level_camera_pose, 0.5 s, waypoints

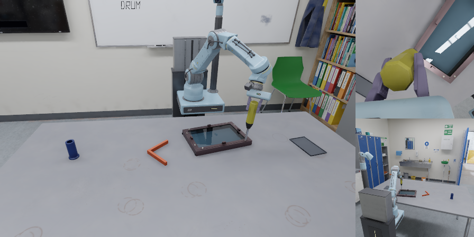R 334 435 903, -25 89 -38, -89 -5 46, 34. Base. Camera 1414, 0 48 88, 100 0 0
R584609476475589462411495546034 B500500500

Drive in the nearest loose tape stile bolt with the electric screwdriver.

R582609479478588457411500546024
